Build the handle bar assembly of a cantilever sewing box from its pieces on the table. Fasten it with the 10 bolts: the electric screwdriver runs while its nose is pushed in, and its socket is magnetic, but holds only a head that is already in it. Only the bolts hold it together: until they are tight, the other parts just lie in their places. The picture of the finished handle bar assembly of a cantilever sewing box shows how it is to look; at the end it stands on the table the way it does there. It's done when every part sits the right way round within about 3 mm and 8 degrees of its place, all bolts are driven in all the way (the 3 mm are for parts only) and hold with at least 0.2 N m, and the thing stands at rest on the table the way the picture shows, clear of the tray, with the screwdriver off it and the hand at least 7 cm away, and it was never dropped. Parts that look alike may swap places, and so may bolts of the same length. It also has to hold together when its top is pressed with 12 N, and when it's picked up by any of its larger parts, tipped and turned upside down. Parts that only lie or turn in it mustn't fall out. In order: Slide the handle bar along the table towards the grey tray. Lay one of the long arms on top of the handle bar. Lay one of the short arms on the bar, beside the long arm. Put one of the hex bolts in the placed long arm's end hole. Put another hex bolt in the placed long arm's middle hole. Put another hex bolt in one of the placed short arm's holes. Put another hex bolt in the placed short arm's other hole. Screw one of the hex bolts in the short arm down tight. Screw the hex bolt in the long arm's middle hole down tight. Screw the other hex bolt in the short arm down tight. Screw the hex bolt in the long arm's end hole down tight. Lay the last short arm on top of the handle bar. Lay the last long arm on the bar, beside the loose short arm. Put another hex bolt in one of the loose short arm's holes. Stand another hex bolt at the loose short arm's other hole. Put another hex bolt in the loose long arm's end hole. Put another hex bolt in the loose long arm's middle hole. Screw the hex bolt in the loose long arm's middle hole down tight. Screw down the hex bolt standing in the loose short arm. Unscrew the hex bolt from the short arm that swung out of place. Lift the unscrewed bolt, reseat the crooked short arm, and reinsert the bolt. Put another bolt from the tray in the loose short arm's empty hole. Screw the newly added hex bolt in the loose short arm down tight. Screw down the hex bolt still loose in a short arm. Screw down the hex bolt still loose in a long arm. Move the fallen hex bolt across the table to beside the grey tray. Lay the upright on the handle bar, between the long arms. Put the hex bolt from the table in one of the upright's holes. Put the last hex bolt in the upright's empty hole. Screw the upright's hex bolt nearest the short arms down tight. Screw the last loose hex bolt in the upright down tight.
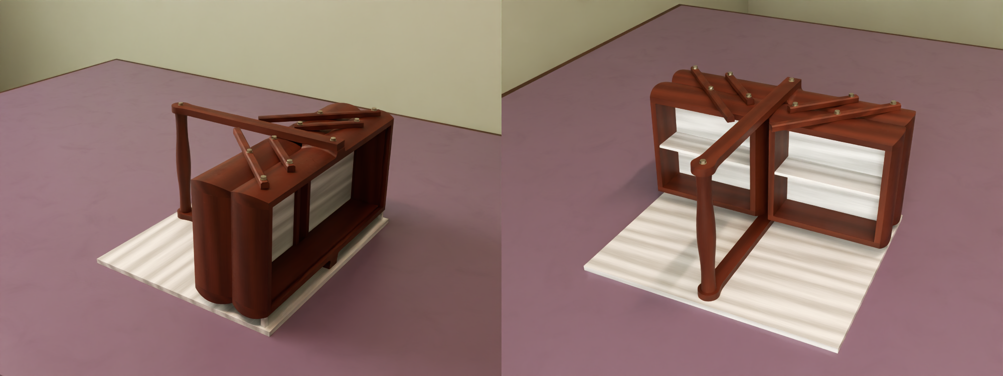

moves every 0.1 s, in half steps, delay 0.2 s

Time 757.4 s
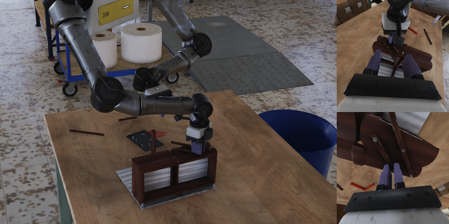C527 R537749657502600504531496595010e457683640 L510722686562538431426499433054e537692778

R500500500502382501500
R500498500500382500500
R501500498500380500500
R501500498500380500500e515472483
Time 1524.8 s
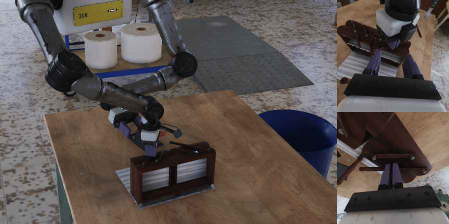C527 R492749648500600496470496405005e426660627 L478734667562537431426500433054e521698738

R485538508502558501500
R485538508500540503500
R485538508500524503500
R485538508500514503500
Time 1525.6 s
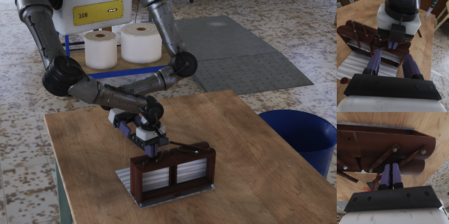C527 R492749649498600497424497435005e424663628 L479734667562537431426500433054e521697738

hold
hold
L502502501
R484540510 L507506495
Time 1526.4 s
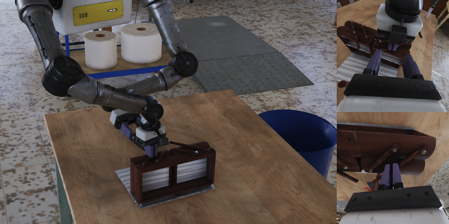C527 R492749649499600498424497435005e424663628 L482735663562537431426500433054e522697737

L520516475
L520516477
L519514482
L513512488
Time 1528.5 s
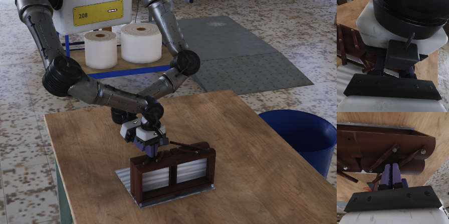C527 R492749649498600497424497435005e424663628 L491741653562537431426500433032e523694733

hold
R482546508
R482548508
hold
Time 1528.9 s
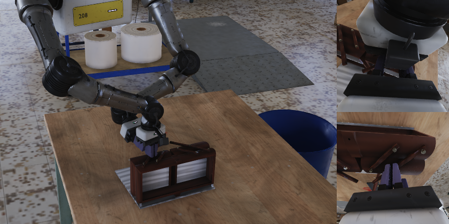C527 R492749649498600497424497435005e424663628 L491741653562537431426500433032e523694733

hold
hold
hold
hold
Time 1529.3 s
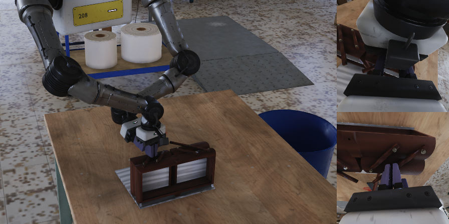C527 R492749649498600497424497435005e424663628 L491741653562537431426500433032e523694733

R482548508503508503500 L501502508500508500500
R482550508503524503500 L502502510500522500500
R483550507503534503500 L504502511499534502500
R483550507503538503500 L504502511499536502500
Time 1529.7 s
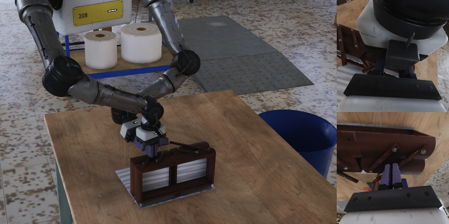C527 R492749649498600497419497441004e424664628 L491741653557537426421500439032e526693734

R483550507502538501500 L504502511500536500500
R482548508503538500500 L504502511500536500500
R482548508503538500500 L505500510500538500500e547464507
R485550508504538501500 L505500510500538500500
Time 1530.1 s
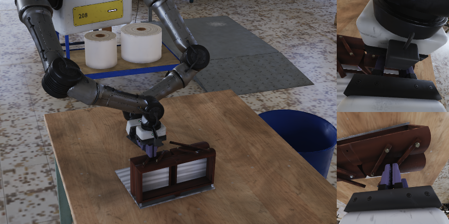C527 R492749650497600498406496465004e423666629 L492741653534537414407500463032e537687737

R485550508504538501500 L505500510500538500500
R485550508503538500500 L505500510500538500500
R484550510503538500500 L506500508499538502500
R484550510503538500500e492526515 L506500508499538502500
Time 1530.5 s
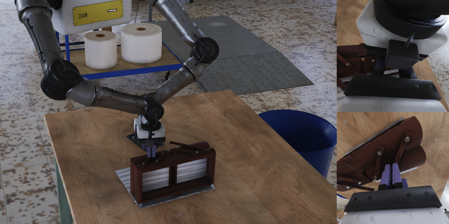C527 R492749650497600499401496489004e422668630 L493741654512537408401500487032e545680738

R484550510503538500500 L506500508499536502500
R484550510503538500500 L508498507499536502500
R484550510503538500500 L508498507499538502500e524474506
R485550508503538500500 L509498505499538502500
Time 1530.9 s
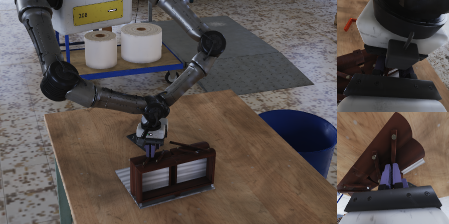C527 R492749651496600500402496520005e421669630 L494741654483537409402499518032e551674739

R485550508501538498500 L509498505499536502500
R485550508501538498500 L509498505499536502500
R485550508501538498500 L507500504500536500500
R485550508501536498500 L509500502500534500500
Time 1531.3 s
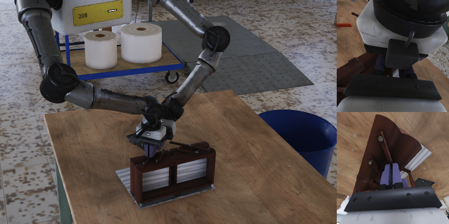C527 R492749651496600502412496547005e420671631 L495741653458537417411499545032e554670739

R485550508501528498500 L510500504500528500500
hold
R485550508500504500500
hold
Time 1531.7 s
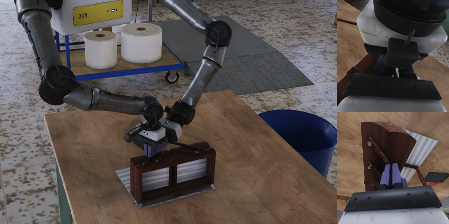C527 R493749651498600503423497563004e419673632 L496741653443537427421500562032e554662729

hold
L506500505502498501522
R485550508502500501500
hold
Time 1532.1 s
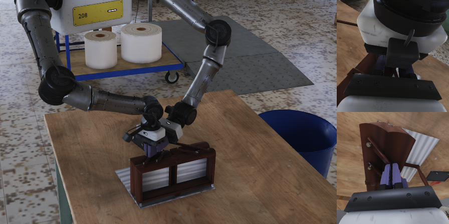C527 R493749651498600503423497563004e419673632 L496741653442537427422500562032e554662729

hold
hold
hold
hold
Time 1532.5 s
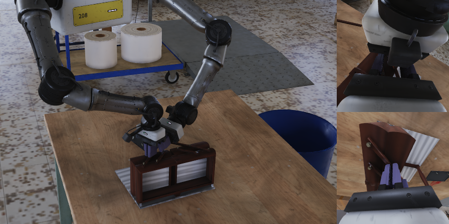C527 R493749651498600503423497563004e418673632 L497740653443537427421500561049e555661729

hold
L498500506
R488546508 L504496511
R489540506 L508492518
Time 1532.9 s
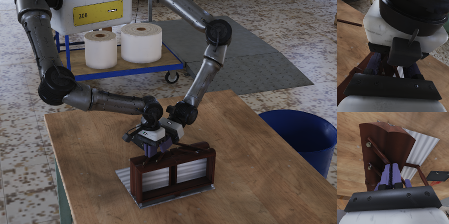C527 R493749651498600503423497563004e418673632 L497740653443537427421499561054e555661729

R492532506 L517486529
R493526505 L524480537
R496520505 L528478538
R497514503502500501514 L528480538
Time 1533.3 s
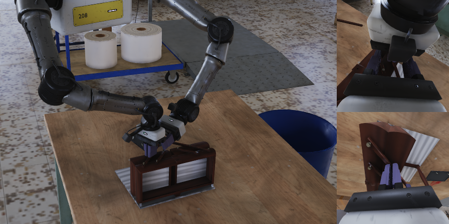C527 R493749651498600503423497563004e418673632 L500738657443537427421499561054e559658734

R500508503500500500507 L526480534
R502502501 L523482531e519486536
R503498503 L516488522
R502496501 L511496515
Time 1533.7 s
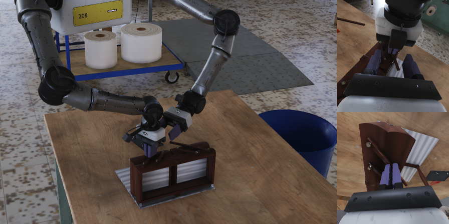C527 R493749651498600503423497563009e418673632 L506732665443537427421499561054e564653741

L503498505
R500498497
L500502500
hold
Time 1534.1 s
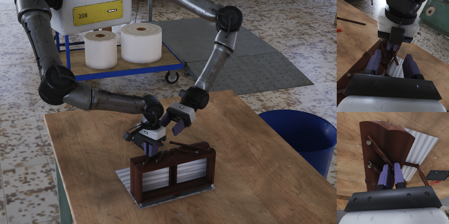C527 R493748652498600503423497563011e419673632 L508731667443537427421499561054e565652743

hold
hold
hold
hold
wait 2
